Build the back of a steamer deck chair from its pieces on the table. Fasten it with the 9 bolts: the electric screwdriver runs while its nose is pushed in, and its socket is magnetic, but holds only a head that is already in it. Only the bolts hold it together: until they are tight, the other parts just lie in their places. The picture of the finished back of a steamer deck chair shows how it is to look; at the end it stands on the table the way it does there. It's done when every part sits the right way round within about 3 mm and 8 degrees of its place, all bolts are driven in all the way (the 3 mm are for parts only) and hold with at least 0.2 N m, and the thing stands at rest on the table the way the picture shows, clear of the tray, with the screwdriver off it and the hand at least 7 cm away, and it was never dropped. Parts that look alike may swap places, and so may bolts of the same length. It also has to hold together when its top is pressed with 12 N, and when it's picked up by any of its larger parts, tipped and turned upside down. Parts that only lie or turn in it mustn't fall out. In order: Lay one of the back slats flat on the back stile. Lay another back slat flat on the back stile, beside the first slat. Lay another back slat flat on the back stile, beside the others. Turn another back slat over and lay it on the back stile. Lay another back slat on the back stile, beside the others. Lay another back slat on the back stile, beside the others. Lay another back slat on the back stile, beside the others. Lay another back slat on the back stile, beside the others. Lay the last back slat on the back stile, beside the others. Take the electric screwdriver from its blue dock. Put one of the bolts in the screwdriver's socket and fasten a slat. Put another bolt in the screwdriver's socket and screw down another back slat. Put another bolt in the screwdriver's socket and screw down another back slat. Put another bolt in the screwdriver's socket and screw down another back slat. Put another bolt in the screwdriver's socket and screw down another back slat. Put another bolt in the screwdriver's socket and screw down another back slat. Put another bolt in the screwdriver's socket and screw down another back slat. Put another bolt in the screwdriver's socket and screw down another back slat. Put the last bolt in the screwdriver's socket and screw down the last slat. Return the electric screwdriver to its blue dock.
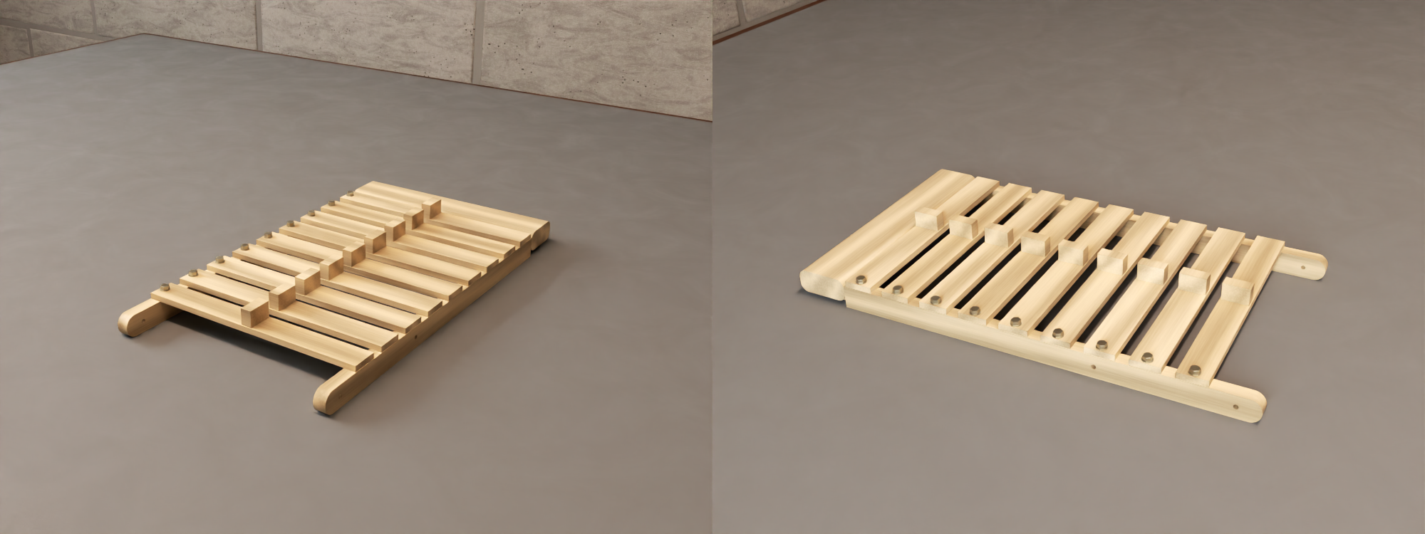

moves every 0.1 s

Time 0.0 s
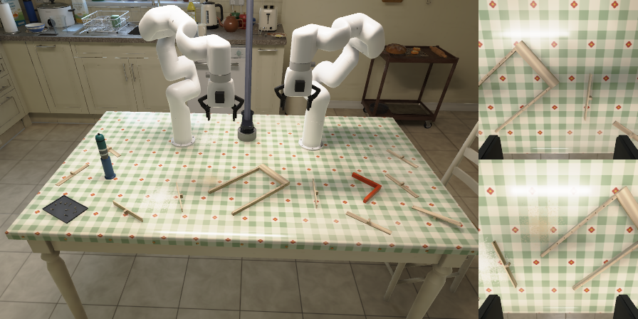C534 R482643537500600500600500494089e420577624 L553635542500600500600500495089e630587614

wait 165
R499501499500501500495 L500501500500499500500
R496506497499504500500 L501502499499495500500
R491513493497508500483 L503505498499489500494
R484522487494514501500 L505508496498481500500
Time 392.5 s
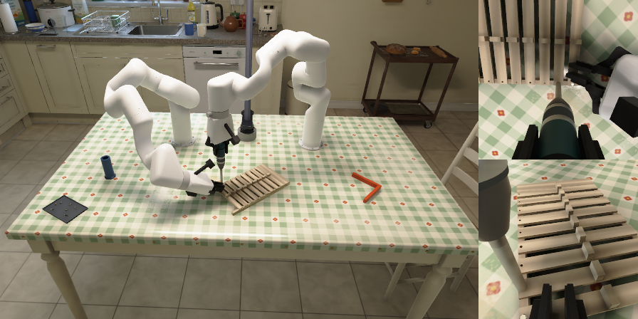C534 R479708514578550536542500409011e392613567 L481672525501600500423500437034e565586586

hold
L500505501
hold
hold
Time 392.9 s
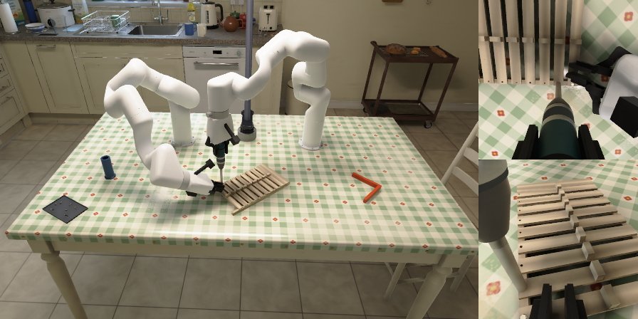C534 R479708514578550536542500409011e392613567 L481672525501600499423500437034e565586586

hold
L501505500
hold
hold
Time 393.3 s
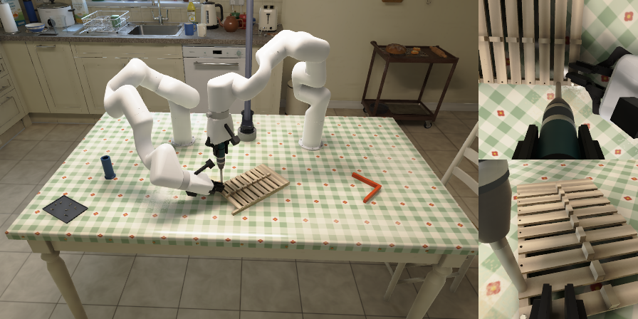C534 R479708514578550536542500409011e392613567 L481672525501600500423500437034e565586586

hold
hold
hold
L500502501
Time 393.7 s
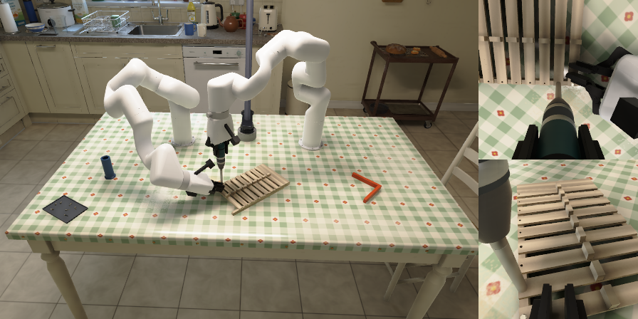C534 R479708514578550536542500409011e392613567 L481672525501600500423500437034e565586586

L500498501
L500496501
L500495500
L500492500
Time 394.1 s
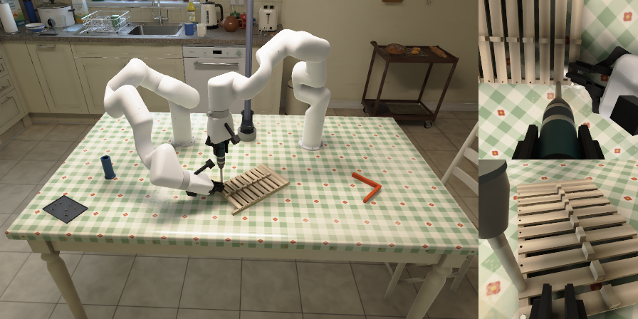C534 R479708514578550536542500409011e392613567 L481672525500600499423500437034e566586586

L500489500
L500486500
L500489500
R500501501 L500488500
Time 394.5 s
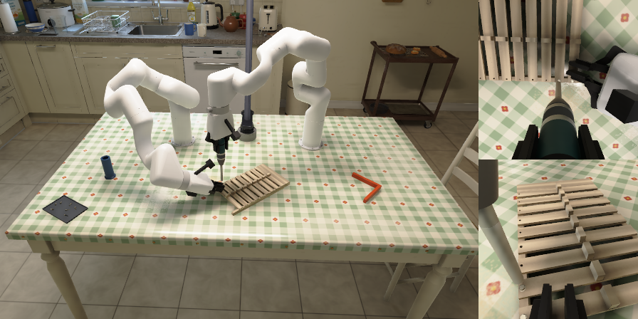C534 R479708514578550536542500409011e392613567 L481667525501600500423500437034e566586587

R500497501 L499486499
R499492500 L500489500
R498486498 L500494500
R497487498 L500497500
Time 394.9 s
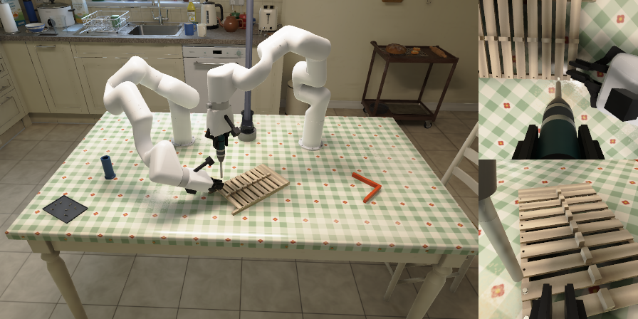C534 R479704514578551536542500409011e392611569 L481663525500600500423500437034e567585587

R498494499
L500499500
hold
hold
Re495505500
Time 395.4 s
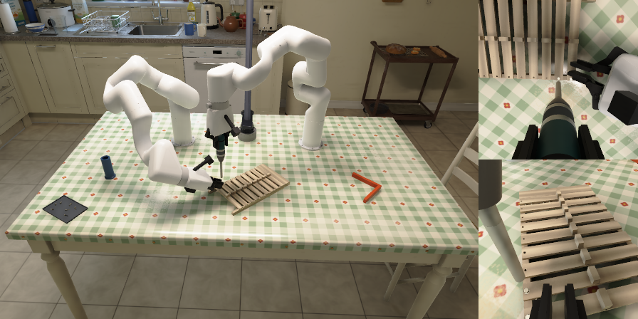C534 R478704514578551536542500409011e392610569 L481663525500600500423500437034e567585587

hold
hold
hold
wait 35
R499499500 L500498500
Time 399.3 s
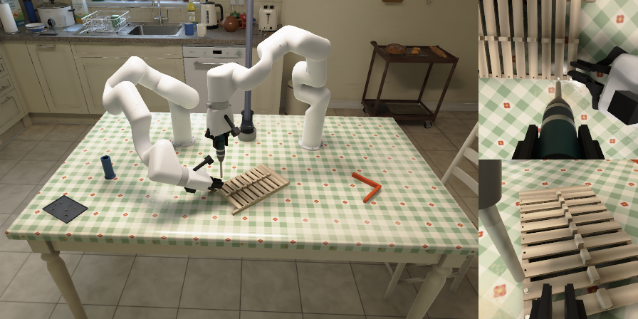C534 R478704514578551536542500409011e391611569 L481663525500600500423500437034e567585587

R495496498 L500497500
R490493495 L500494500
R480489491499501502500 L500489500
R470487491498502504500 L500485500
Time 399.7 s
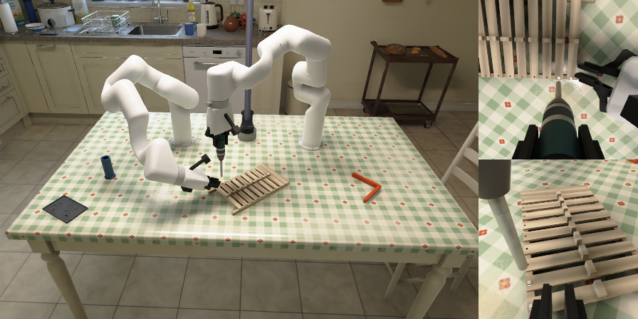C534 R474701512578551536542500409011e390609571 L481661525500600500423500437034e567585588

R460487489496504508500 L500483500
R456491492496506512500 L500483500
R451492494494508517500 L500482500500501500500
R448495496493509519500 L501482500500504500500
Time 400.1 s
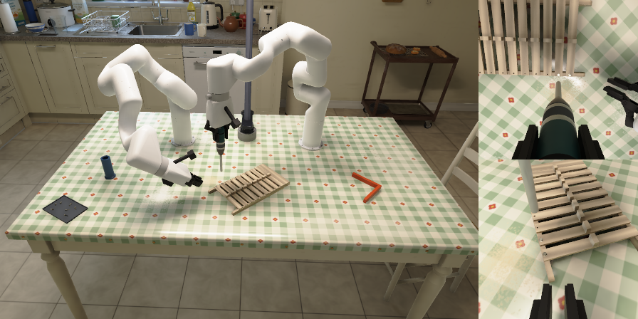C534 R455696509571566525534500406011e392599581 L481654525500600499422500437034e567585588

R448495497493509520500 L503485499500510500500
R450497498495510520500 L505489498500517500500
R452497497496510520500 L508494497501524500500
R450498496496510520500 L509497496501531500500
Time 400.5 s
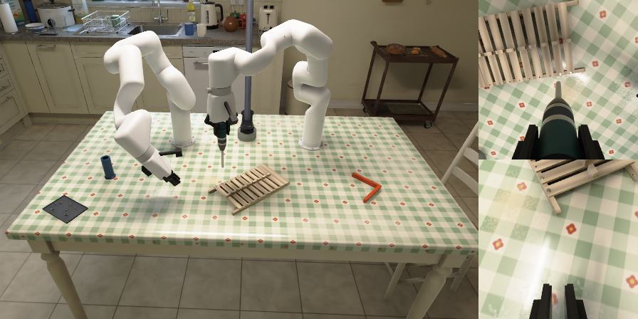C534 R434695508551585511519501402011e402587593 L483650525500600500410500457034e569584588

R449496496496509521500 L511499493500534500500
R449496497497510521500 L510499494500535500500
R450496497498511519500 L510500495500533500500
R449497498499513517500 L510503495500530500500
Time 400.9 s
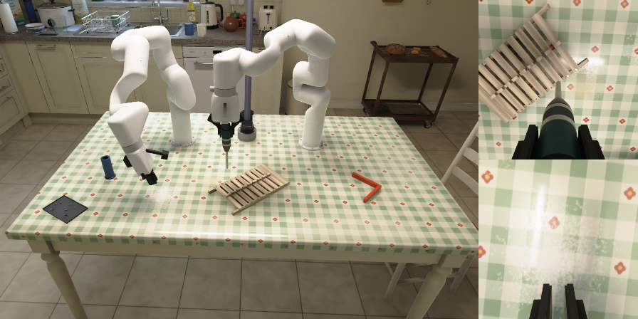C534 R411693507525597501504500400011e410582598 L487650522501600500400501507034e571584588

R451499497500516514500 L507507497500523500500
R453502497501518510500 L504509499500515500500
R450505497502521508500 L503510499500508500500
R452505498502522507500 L502508498500503500500
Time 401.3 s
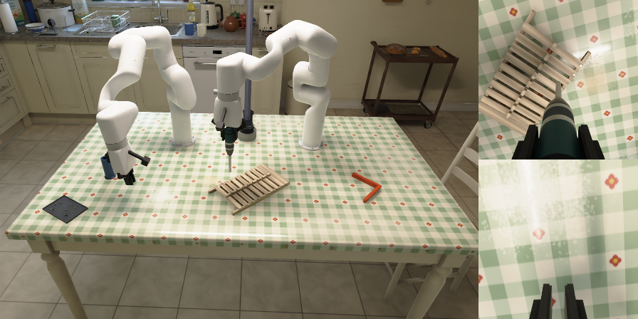C534 R390694507509600499477501403011e409583598 L490654521501600500405500531034e572583588

R451506497502523506500
R451505496502522506500 L500501500
R451505498502522505500
R450503498503523505500
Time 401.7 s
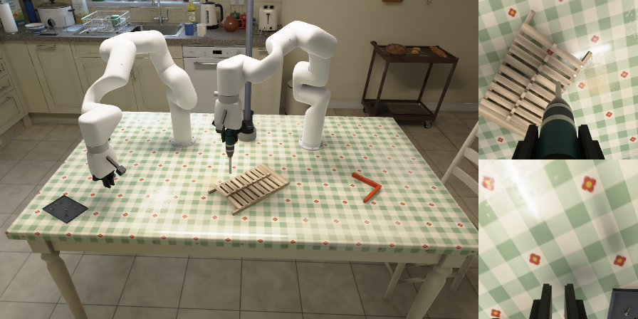C534 R369696506500600501446501416011e403586594 L490655521501600500405501532034e572583588

R450505499504523505500
R453506497504522505500
R451506497504522505500
R451504496504522504504e480522483
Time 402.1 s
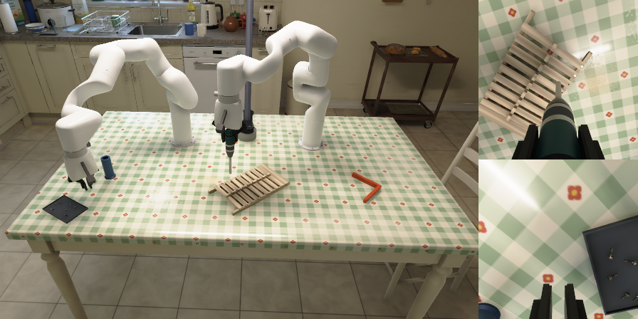C534 R348698505495600508421501439011e395593587 L490655521501600500405501532034e572583588

R452505496505522503500
R452506498505522503500
R459508497506519503500
R465510497507517504500
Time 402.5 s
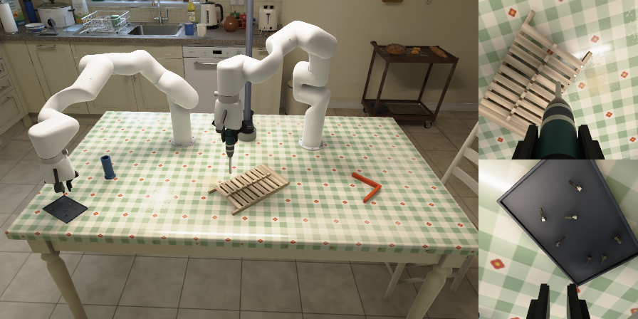C534 R328700505495598517406501467015e387605578 L490655521501600500405501532034e572583588

R478516497509511503500
R487517497509506503500
R496514498508502502503
R499509499505500502503
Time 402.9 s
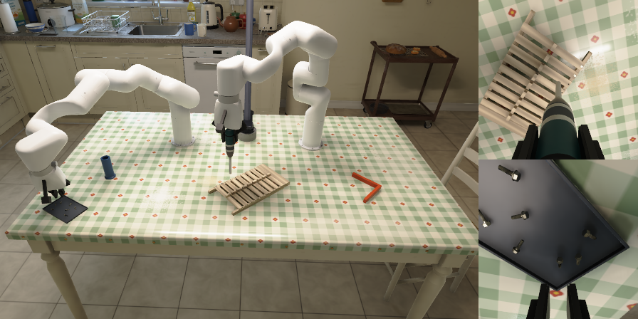C534 R321707504494595530402501478015e384619570 L490655521501600500405501532034e572583588

R500504499503500502503
R500502499501500501495
hold
hold
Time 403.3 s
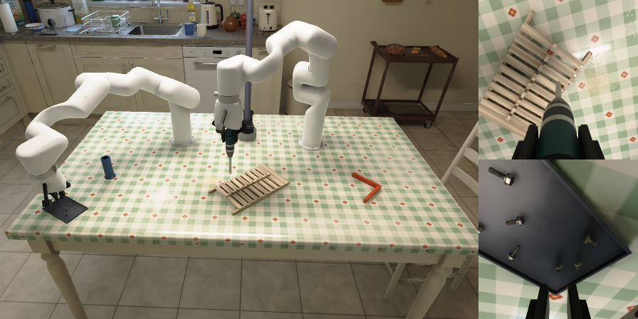C534 R321708504493594532402500478012e384620568 L490655521501600500405501532034e572583588

hold
hold
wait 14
R500501501500500500497
R500503501
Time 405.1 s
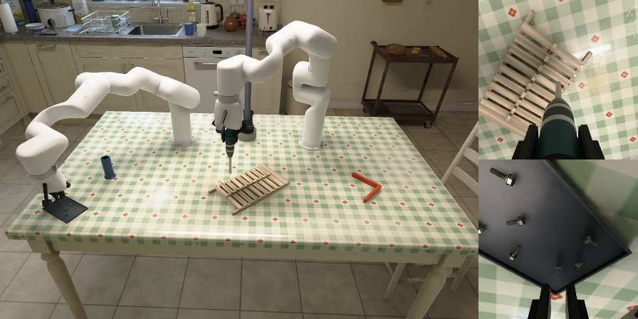C534 R321708504493595532403500478013e384620568 L490655521501600500405501532034e572583588

R499505501
R499506500
R499506500
R500505500
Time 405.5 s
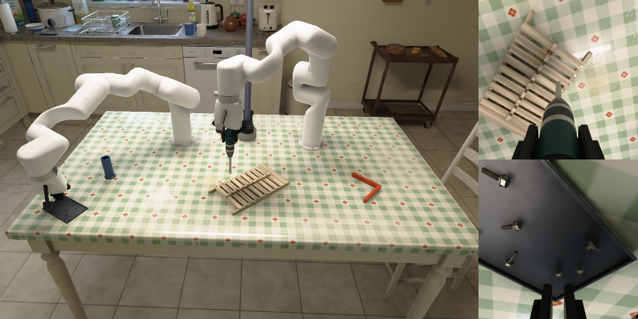C534 R321710504493595532402500478010e384621568 L490655521501600500405501532034e572583588

R500505500
R500505501
R500504500
R500502500
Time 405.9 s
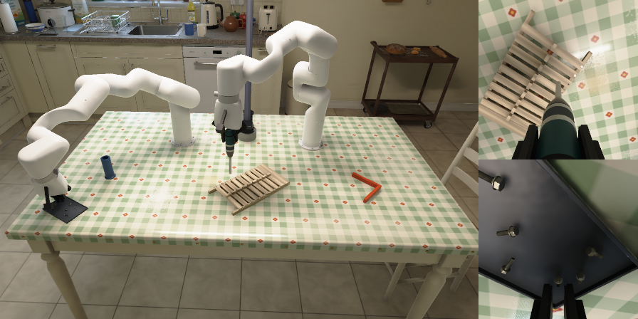C534 R321712504493595532402500478010e384622568 L490655521501600500405501532034e572583588

R500502500
R500501500
R500501500
R500502500
R500502500
R500500500
hold
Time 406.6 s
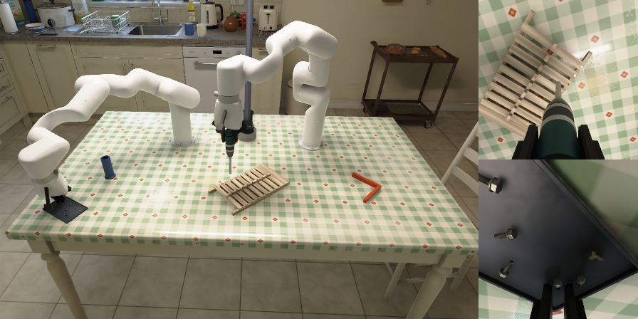C534 R321713504493595532402500478010e384622568 L490655521501600500405501532034e572583588

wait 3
R500500500500500500495
R500500500500500500495
R500500500500500500495
R500500500500500500494
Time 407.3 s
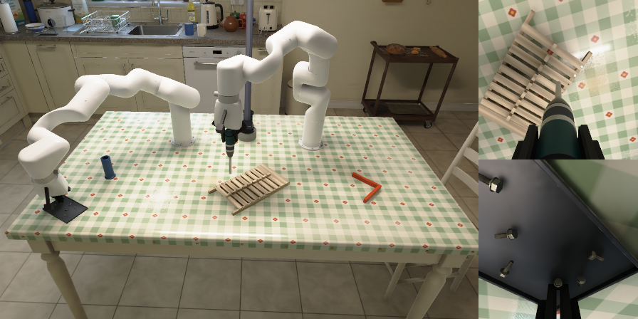C534 R321713504493595532402500478003e384622568 L490655521501600500405501532034e572583588

hold
hold
hold
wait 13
R500499500
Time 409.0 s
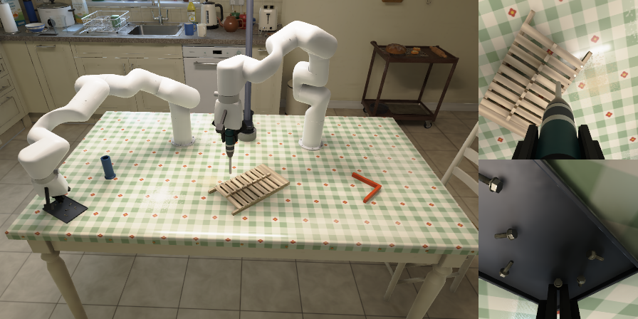C534 R321713504493595532402500478002e384622568 L490655521501600500405501532034e572583588

R500496500498500500500
R501490500496500499500
R503483500493498498500
R509480500491496498500
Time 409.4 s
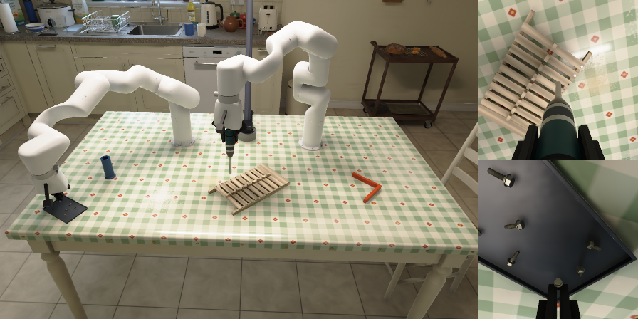C534 R321709504494596527403500477002e384617571 L490655521501600500405501532034e572583588

R520480500491491497500
R532484502492486497500
R543489504493481497500
R549492505494478497500
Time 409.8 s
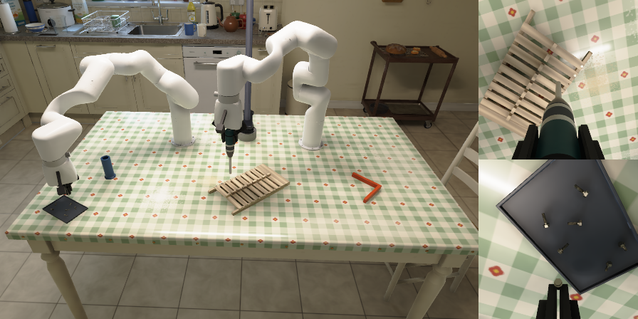C534 R334702505493599513409499458002e389601580 L490655521501600500405501532034e572583588

R552494505495477496500
R551496506496478496500
R552495506496477496500
R553494504496477495500
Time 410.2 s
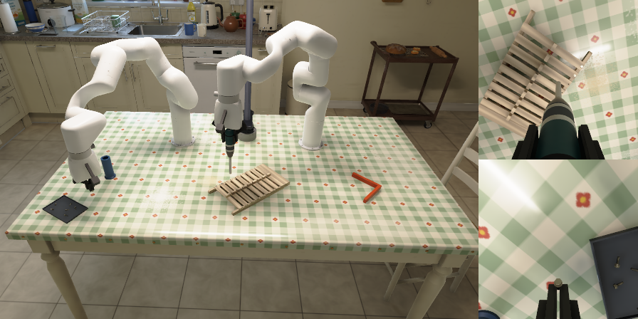C534 R356700506495600504428499430002e398590589 L490655521501600500405501532034e572583588

R552493504497477495500
R551494504497478495500
R553495504497477494500
R552495505498477494500
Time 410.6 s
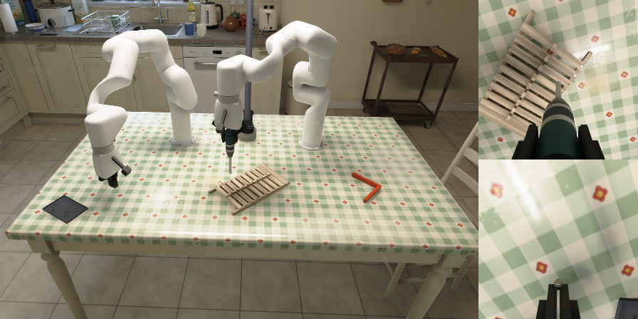C534 R378697507502600499456500410002e406584595 L490655521501600500405501532034e572583588

R551493504498477494500
R551492504499478494500
R551494504499479492500
R552496504500480490500
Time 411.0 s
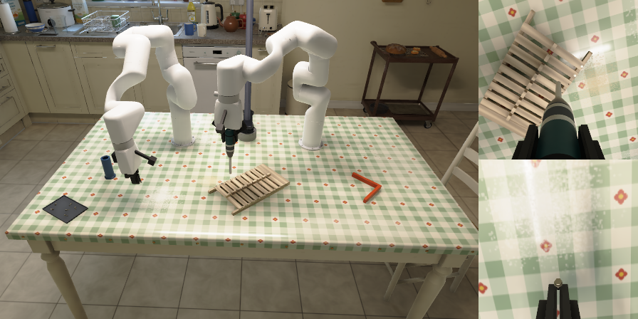C534 R401694508511599498488500401002e413581599 L490655521501600500405501532034e572583588

R553499505500483487500e500500501
R554500504500486484500
R553503504502489481500
R553504504503490479500
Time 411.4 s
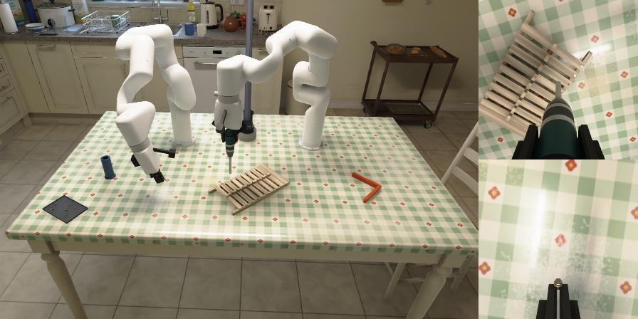C534 R423694510532595503510500401002e412581598 L490655521501600500405501532034e572583588

R553504505504490478500
R554504506504490478500
R553503506505491479500
R554503506506491479500
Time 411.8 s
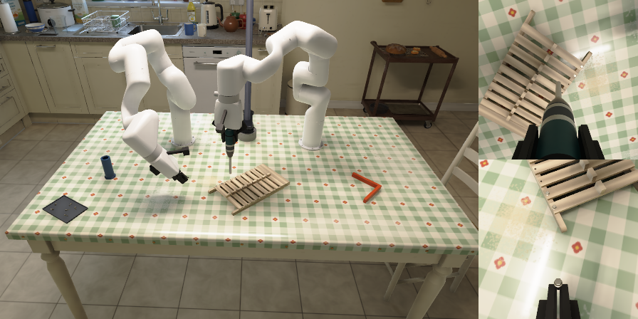C534 R446696512558580515525500403002e402587591 L490655521501600500405501532034e572583588

R552502505506490480500
R551503506507490480500
R548504506507492483500
R544506508506493486500
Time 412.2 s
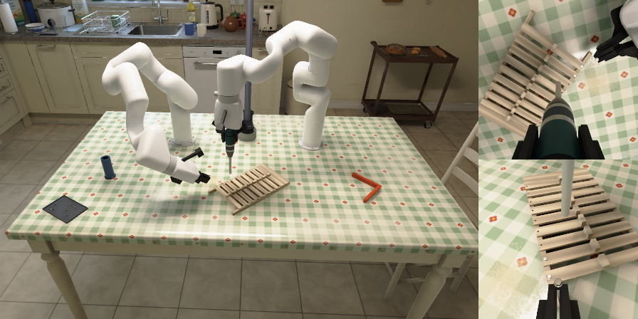C534 R468697514575559531538500407002e393600578 L490655521501600500405501532034e572583588

R535508508504495490500
R527510508503498494500
R520511508
R517510508
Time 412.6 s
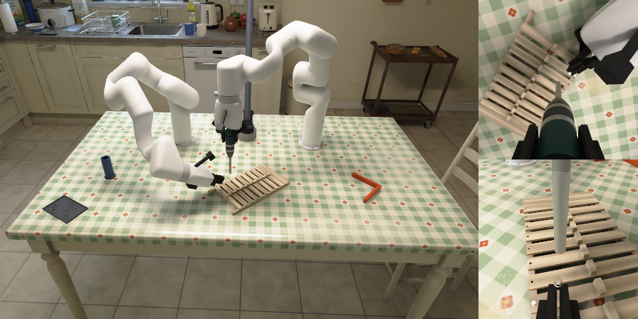C534 R481701517579550537542500409002e393608571 L490655521501600500405501532034e572583588

R511507506
R507504503
hold
hold
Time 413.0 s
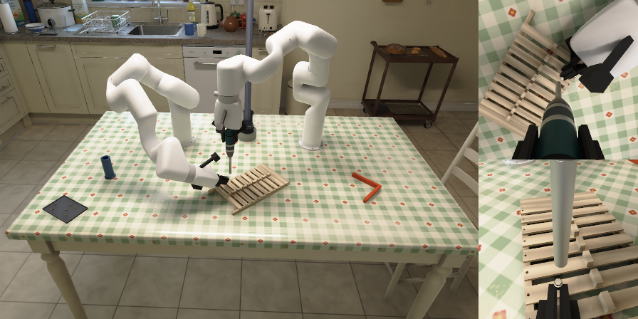C534 R484704519579550537542500409002e393608570 L490655521501600500405501532034e572583588

hold
hold
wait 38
L499500500
L496503499
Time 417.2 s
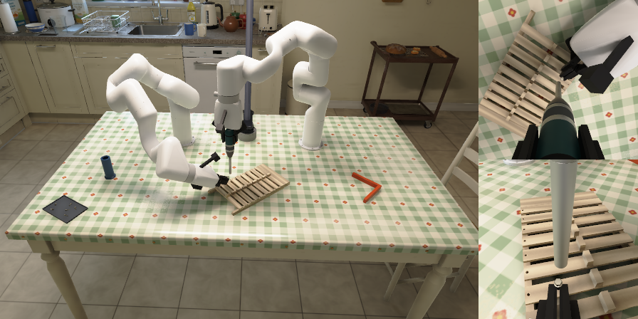C534 R484704519579550536542500409002e393608570 L490656521501600500405501532034e572583588

L494505498
L495505499
L497503500
L499503500
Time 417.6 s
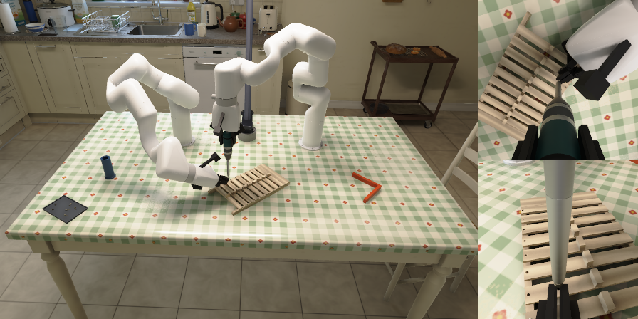C534 R484704519579550536542500409002e393608570 L488658520501600500405501532034e571584587

L500504500
L500504500
L500502500
hold
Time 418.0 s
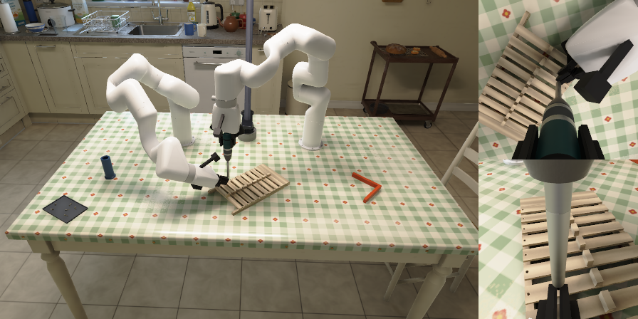C534 R484704519578550536542500409002e393608570 L488659520500600500405500532034e570584586

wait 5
L500500500500499500500
L500500500500484500500
L501500500500466500500
L501499500500456500500
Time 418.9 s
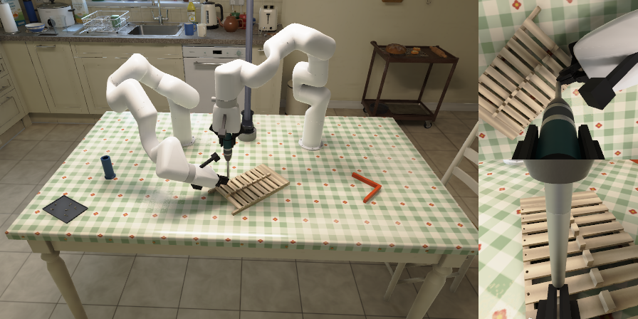C534 R484704519579550536542500409002e393608570 L488659520500600500400500508034e570584587

L500499500500454500500
L500498500500453499500
L500499501500454499500
L501499500500455500500
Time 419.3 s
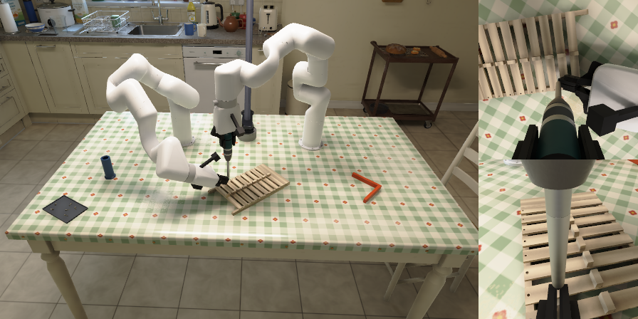C534 R484703519579550537542500409002e393608570 L488659520501600500418501443034e570584588

L500499500500480500500
L500499500500507500500
L499500500500513500500
L500500500500506500500
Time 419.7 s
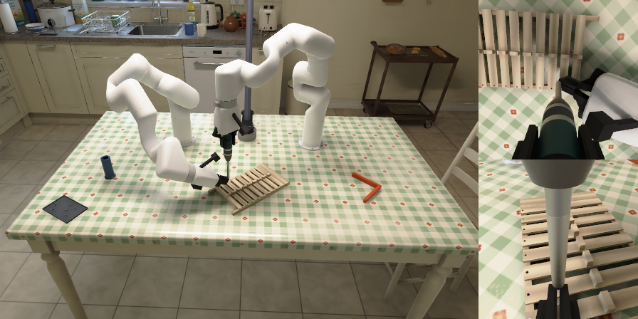C534 R484704519579550536542500409002e393608570 L488659520500600500423501436034e570584588

hold
R500499500
hold
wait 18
R500500500500500500514
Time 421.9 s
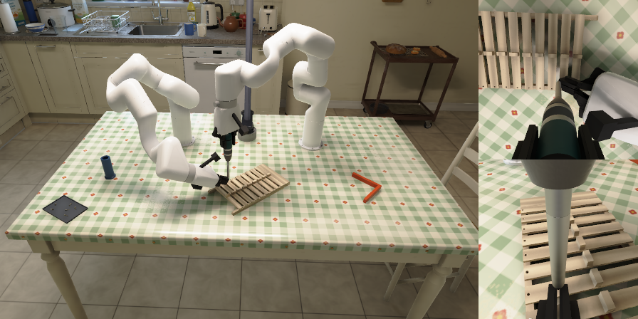C534 R484704519578550536542500409002e393608570 L488659520501600500423501437034e570584588

R500500500500500500505
hold
hold
R500502500 L500497500
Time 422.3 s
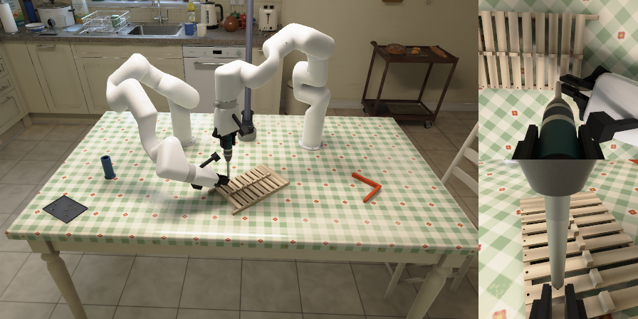C534 R484703519578550536542500409011e393608570 L488660520501600500423501437034e570584588

R501505500 L500496500
R501508499 L500496501
R501509499 L501496503
R500509499 L502497507
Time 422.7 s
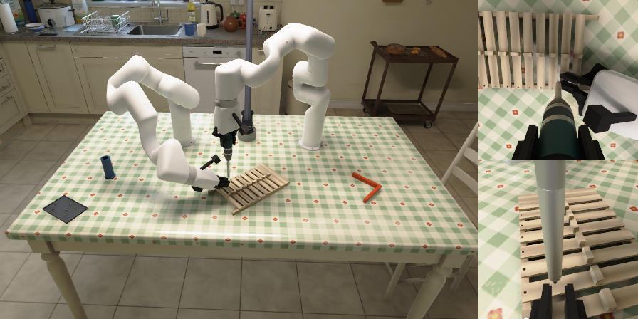C534 R485706519578550537542500409011e393610568 L488659521501600500423501437034e570584588

R501506500 L501499512
R501503499 L499502515
R500502500 L496505514
R500503500 L495509512
